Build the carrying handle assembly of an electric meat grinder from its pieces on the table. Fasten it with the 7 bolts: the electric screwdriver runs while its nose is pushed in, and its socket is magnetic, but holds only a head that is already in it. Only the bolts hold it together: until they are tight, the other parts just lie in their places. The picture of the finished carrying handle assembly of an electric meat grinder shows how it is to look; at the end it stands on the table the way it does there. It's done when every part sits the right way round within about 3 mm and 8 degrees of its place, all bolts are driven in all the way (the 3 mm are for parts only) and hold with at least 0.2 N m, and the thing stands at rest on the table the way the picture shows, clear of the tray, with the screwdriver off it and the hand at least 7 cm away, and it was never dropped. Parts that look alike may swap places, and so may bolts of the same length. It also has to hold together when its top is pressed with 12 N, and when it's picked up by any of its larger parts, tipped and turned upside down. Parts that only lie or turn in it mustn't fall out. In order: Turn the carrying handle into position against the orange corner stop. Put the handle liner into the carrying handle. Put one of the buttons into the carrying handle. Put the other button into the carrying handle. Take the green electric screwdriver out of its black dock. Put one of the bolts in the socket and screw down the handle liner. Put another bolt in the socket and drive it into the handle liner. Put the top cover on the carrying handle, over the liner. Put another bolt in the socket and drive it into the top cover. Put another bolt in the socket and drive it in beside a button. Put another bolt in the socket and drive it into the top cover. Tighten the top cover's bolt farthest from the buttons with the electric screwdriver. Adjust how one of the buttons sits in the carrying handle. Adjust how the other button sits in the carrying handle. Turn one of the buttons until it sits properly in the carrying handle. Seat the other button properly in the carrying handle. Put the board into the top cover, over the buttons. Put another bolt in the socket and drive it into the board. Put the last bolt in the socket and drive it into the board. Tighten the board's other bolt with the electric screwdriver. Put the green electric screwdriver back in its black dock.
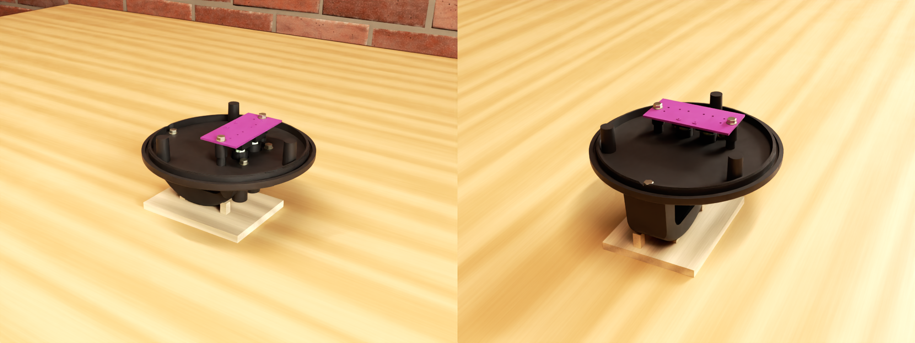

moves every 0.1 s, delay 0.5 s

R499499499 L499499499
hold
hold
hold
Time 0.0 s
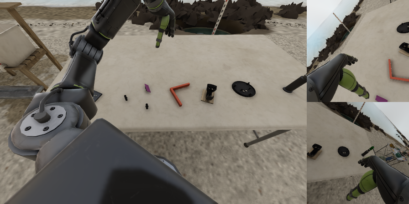C555 R619554290499600500556500583096t515488623i521606624m504606625r487607622l472604602e627553215 L513557373500600500444500417096t515512623i521394624m504394625r487393622l472396602e439555343 E534555

R500499499
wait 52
R499496499 L500496499
R499490499e500491500 L500490499e501491500
R499482499e500482500 L500482499e500482500
R500475499e500476499 L499475499e499475500
R500472499e500473500 L499472499e500473500
R499470499e500471500 L499470499e500471500
R499473499e500474500 L500473499e500474500
R500478499e500479500 L499478499e500479500
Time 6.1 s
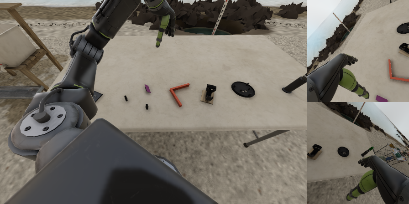C555 R619552287499600500557500583096t515488623i521606624m504606625r487607622l472604602e627551211 L513555370500600500443500418096t515512623i521394624m504394625r487393622l472396602e440553340 E534555

R500485499 L500485499
L499493499
R499498499
hold
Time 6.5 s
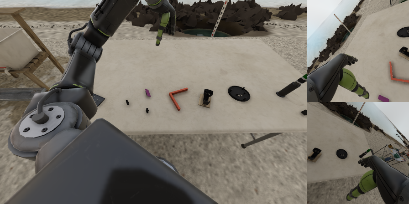C555 R619552291499600500557500582096t515488623i521606624m504606625r487607622l472604602e626551215 L513555374500600500443500418096t515512623i521394624m504394625r487393622l472396602e439553344 E534555

hold
hold
L500499499
hold
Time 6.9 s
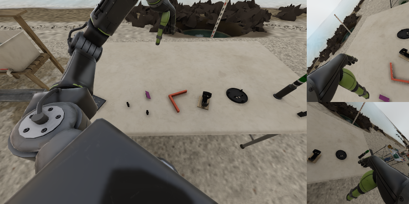C555 R624549293499600500557500582096t515488623i521606624m504606625r487607622l472604602e631549217 L519553377500600499443499418096t515512623i521394624m504394625r487393622l472396602e445551347 E534555

R497500500501500501500
R494501502502500504500
R490502504503500508500e500502498
R486503505504500511500 Le501500500
R482505506505500514500e501503495
R477506507505501518500e501504494 Le502503501
R474501507506502523500e501504494
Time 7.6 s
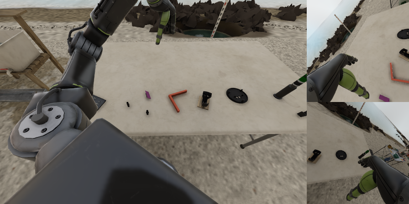C555 R623549293498600501557500582096t515488623i521606624m504606625r487607622l472604602e631549217 L519552377500600500443500418096t515512623i521394624m504394625r487393622l472396602e445551347 E534555

R469499508506502527500e500505493
R466498507506504531500e500507492 Le500499500
R465493506505505536500e500507490
R465490504502506540500e500509490
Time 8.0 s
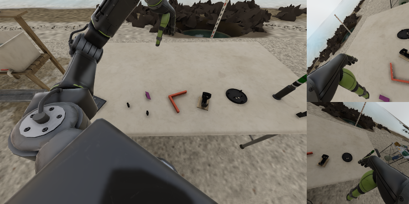C555 R616554296480598507557506582096t515488623i521606624m504606625r487607622l472604602e631552216 L519554377500600499443499418096t515512623i521394624m504394625r487393622l472396602e446553347 E534555

R466481503500508544500e500507490
R469475502497510548500e500508489
R475470502494510552500e500509488
R484464502491510555500
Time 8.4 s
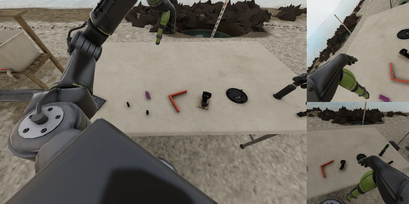C555 R601551301443580517555522581096t515488623i521606624m504606625r487607622l472604602e632554212 L519553377500600500443500418096t515512623i521394624m504394625r487393622l472396602e445551347 E534555

R495461502488511558500e499508487
R506461504484511560500e499505485
R518464505481510562500
R530469507479509564500e498507486
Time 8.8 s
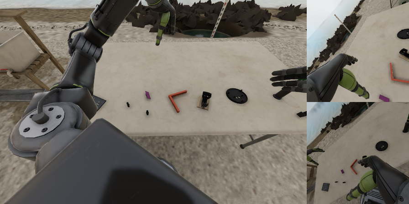C555 R586541303408528526538556574096t515488623i521606624m504606625r487607622l472604602e631557208 L519553377500600500443500418096t515512623i521394624m504394625r487393622l472396602e445551347 E534555

R541477509478508566500
R548487511477507567500e498505486
R554499511477506568500
R556512511477506568500
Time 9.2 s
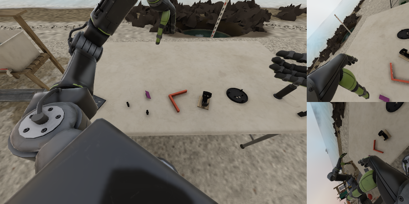C555 R586521305422456543486581557096t515488623i521606624m504606625r487607622l472604602e631559202 L519552377500600500443500418096t515512623i521394624m504394625r487393622l472396602e446551347 E534555

R555525510477505568500
R551537508478506568500
R543545505480507565500
R533550503482508561500
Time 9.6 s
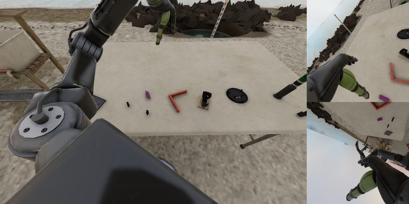C555 R607512311491429570422548539096t515488623i521606624m504606625r487607622l472604602e630562196 L519553377500600500443500418096t515512623i521394624m504394625r487393622l472396602e446551347 E534555

R523551500483509555500
R514550497484510549500
R507548495486510543500
R501544494488510538500e499503500
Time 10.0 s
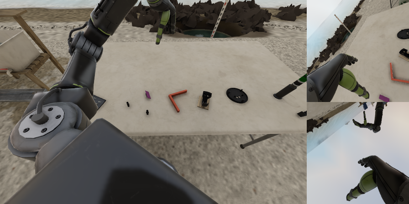C555 R632527316550480584415471543096t515488623i521606624m504606625r487607622l472604602e629563192 L519552377500600500443500418096t515512623i521394624m504394625r487393622l472396602e446551347 E534555

R498539492488510533500
R496534491489509528500
R494531491490508524500
R494526491492508520500
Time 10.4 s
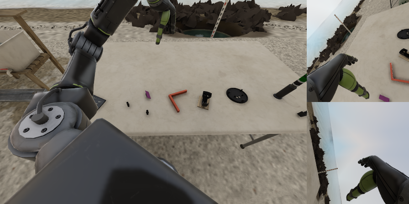C555 R642551315551543574464432564096t515488623i521606624m504606625r487607622l472604602e628566190 L519552377500600500443500418096t515512623i521394624m504394625r487393622l472396602e445551347 E534555

R494520492493507516500
R494515493494505513500
R495510495496504509500
R497506496497502505500
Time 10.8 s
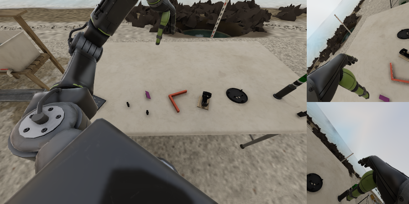C555 R640570311532574559506436577096t515488623i521606624m504606625r487607622l472604602e628567190 L519553377500600500443500418096t515512623i521394624m504394625r487393622l472396602e445551347 E534555

R498502498499501502500
hold
hold
hold
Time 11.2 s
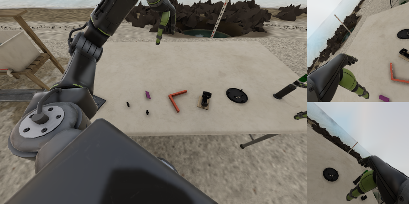C555 R638579308518585549527448581096t515488623i521606624m504606625r487607622l472604602e628567190 L519552377500600500443500418096t515512623i521394624m504394625r487393622l472396602e445551347 E534555

hold
hold
L499500500
L501505501503501498500
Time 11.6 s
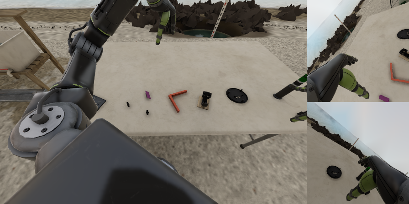C555 R637580307517587547530450581096t515488623i521606624m504606625r487607622l472604602e628568190 L519552377500600500443500418096t515512623i521394624m504394625r487393622l472396602e445551347 E534555

L502512502506503496500
L503521503509506493500
L504529505512508490500
L505534507515510487500
L506536508516510486500
L506535507514510486500
L506532506512509487500
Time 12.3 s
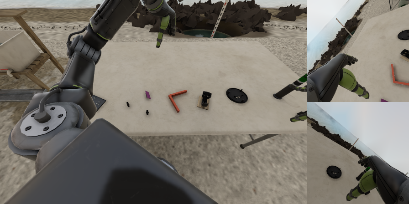C555 R637580307517587547530450581096t515488623i521606624m504606625r487607622l472604602e627568190 L520558378506600507439509421096t515512623i521394624m504394625r487393622l472396602e440556346 E534555

L504523504509506490500
L502514502506504494500
L501506500503502497500
hold
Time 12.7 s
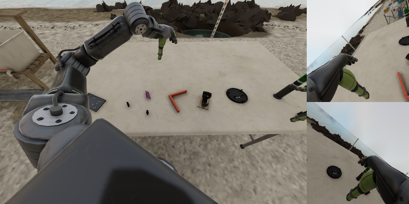C555 R637580307517587547530450581096t515488623i521606624m504606625r487607622l472604602e628568190 L524573382527593526433537435096t515512623i521394624m504394625r487393622l472396602e426566338 E534555

hold
hold
hold
hold
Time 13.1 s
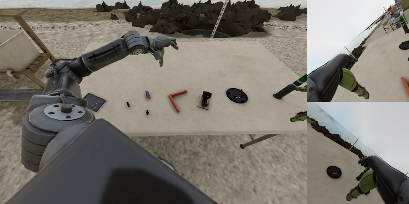C555 R637580307517587547530450581096t515488623i521606624m504606625r487607622l472604602e628568190 L526580384538587532434550444096t515512623i521394624m504394625r487393622l472396602e420570334 E534555

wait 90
E498499
E481495
E452486
E419477
E397471
E394470
E411475
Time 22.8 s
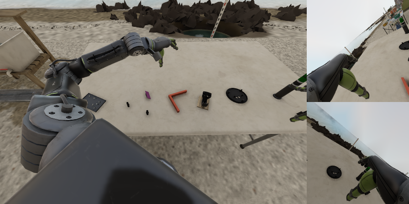C555 R637580308517587547530450581096t515488623i521606624m504606625r487607622l472604602e628568190 L525580384538587532434550444096t515512623i521394624m504394625r487393622l472396602e420570334 E533554

E443484
hold
hold
hold
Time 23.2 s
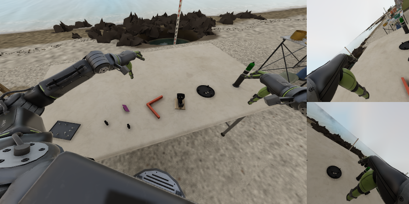C550 R606584334503587550506450586096t515488623i521606624m504606625r487607622l472604602e629572219 L477584377528587542452550428096t515512623i521394624m504394625r487393622l472396602e390574300 E511548

hold
hold
hold
hold
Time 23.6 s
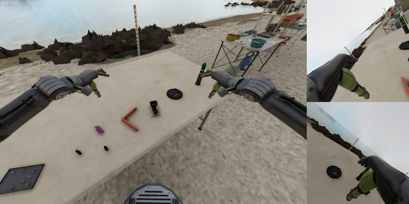C546 R568585363488587549480450584096t515488623i521606624m504606625r487607622l472604602e625572260 L433585365514587548476550417096t515512623i521394624m504394625r487393622l472396602e372574265 E500545

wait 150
B501496503
B504489509
B507481516
B509472522
B512464529
B515457535
B518452540
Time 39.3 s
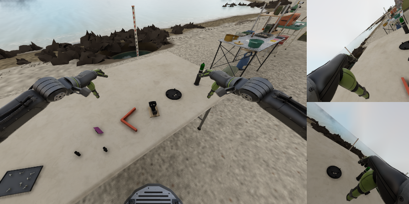C544 R567583366487587548478450584096t515488623i521606624m504606625r487607622l472604602e628571266 L431583365513587548478550416096t515512623i521394624m504394625r487393622l472396602e375572263 E500545

B520446544
B522442548
B523438551
B524436553
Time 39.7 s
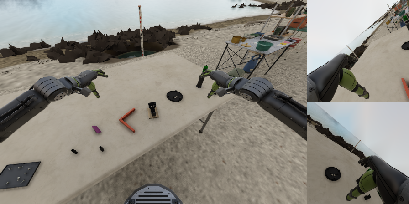C545 R569585365486587548477450583096t515488623i521606624m504606625r487607622l472604602e631572266 L434585362512587548479550416096t515512623i521394624m504394625r487393622l472396602e379574260 E500545

L501499500 B524435553
B524435554
B524435553
B524437552
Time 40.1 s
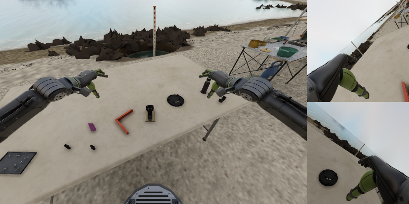C545 R569582370485587548474450583096t515488623i521606624m504606625r487607622l472604602e635569275 L434582363511587549481550415096t515512623i521394624m504394625r487393622l472396602e384571258 E500545

B522441549
B520445546
R498498499 B518450541
B516456536
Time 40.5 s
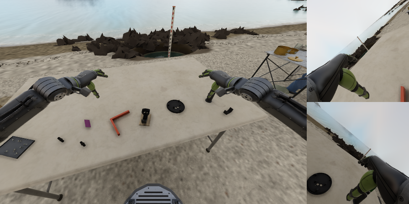C546 R564588368485587548475450583096t515488623i521606624m504606625r487607622l472604602e628575273 L428588363511587549481550416096t515512623i521394624m504394625r487393622l472396602e377577259 E500545

B514463531
B511470525
B507477518
B504486511
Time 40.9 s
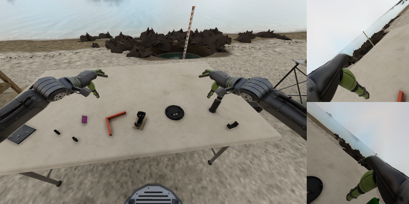C545 R569584371485587548475450583096t515488623i521606624m504606625r487607622l472604602e633571274 L433584365511587549481550415096t515512623i521394624m504394625r487393622l472396602e381573260 E500545

B502494505
hold
hold
hold
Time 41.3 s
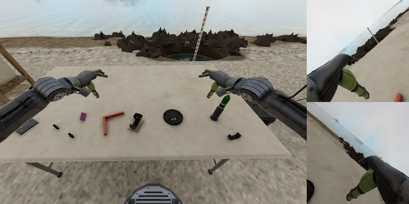C545 R567587367486587548477450583096t515488623i521606624m504606625r487607622l472604602e628574267 L432586364512587548479550416096t515512623i521394624m504394625r487393622l472396602e376576260 E500545

hold
hold
hold
hold
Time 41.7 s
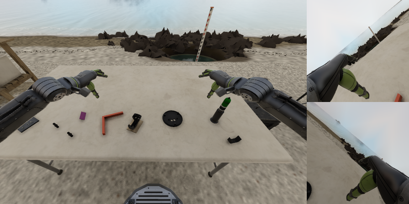C545 R565578366487587548478450584096t515488623i521606624m504606625r487607622l472604602e624566265 L430578366513587548477550416096t515512623i521394624m504394625r487393622l472396602e371568265 E500545

hold
hold
hold
hold
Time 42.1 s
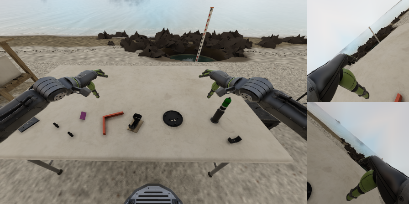C545 R566579367487587548478450584096t515488623i521606624m504606625r487607622l472604602e625566265 L431578366513587548477550416096t515512623i521394624m504394625r487393622l472396602e373568265 E500545

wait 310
Li501500500r500513502l500503502
Li502500500m501500500r500540494l502524507
Li502500500m502500500r502561468l506556494
Lm502500500r503551450l507561465
Lr502524453l504537454
Lr501504474l501509465
Ll500500488
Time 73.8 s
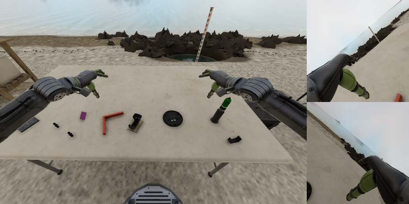C545 R566578367487587548478450584096t515488623i521606624m504606625r487607622l472604602e625566265 L431578366513587548477550416096t515512623i522395624m504394625r487411623l472403606e372568265 E500545

Ll501500498
Ll501500498
Ll501500498
L502498499500502500500
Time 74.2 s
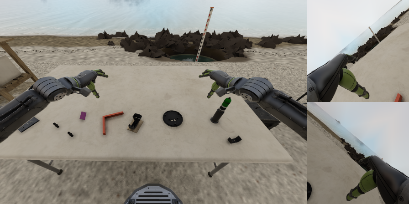C545 R566578367487587548478450584096t515488623i521606624m504606625r487607622l472604602e625566265 L431578366513587548477550416096t515512623i523394624m506394625r490460568l478462565e372568265 E500545

L505498498498506501500l500499499
L510503496496513502500
L516508495495520502500i500503501
L520514493493525503500t500494502i500506502m500503501r500500499l500500499
L524517492493528504500t500487504i500509503m500507501r500500497l500500497
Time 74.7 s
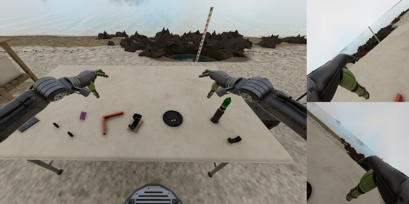C545 R566578367487587548478450584096t515488623i521606624m504606625r487607622l472604602e625566265 L431578366514587548476550417096t515512623i523394624m506394625r490460566l479462561e372568265 E500545

L526519493493529505500t500477504i500513503m500512501l501500497
L526519493494530506500t500478503i500512501m500512500r500500497
L525520492495530507500t501478501i500512500m500512499r500500497l501499497
L524520491496529507500t500489500m500507499
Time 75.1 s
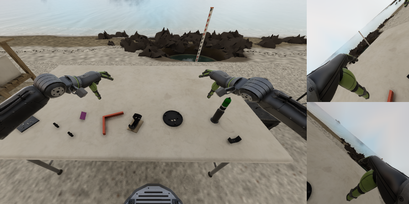C545 R566578367487587548478450584096t515488623i521606624m504606625r487607622l472604602e625566265 L438582364522591536453542422096t515511623i523397625m506394625r490460566l479461560e373566268 E500545

L525520492496529508500t500496499i500502499r500500497l500500498
L525520493497529509500t500506498i500498499m500499500r500500497l500500498
L526520492498529509500t500511498i500495499m500497500l500500498
L526521491499529509500t499515498i501495499m500498500r500500507l500501506
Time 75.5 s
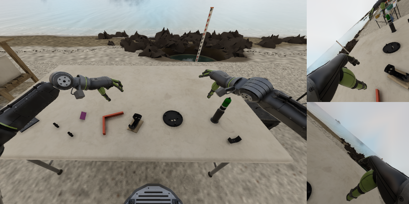C545 R566579367487587548478450584096t515488623i521606624m504606625r487607622l472604602e625566265 L449591361525595517420530447060t515486628i523413628m506409626r490460562l479461556e380570279 E500545

L527521490500529509500r500500505l500501504
L527521490501529509500t500506499
L525521491501526508500r500500502l500500502
L521520494502521506500
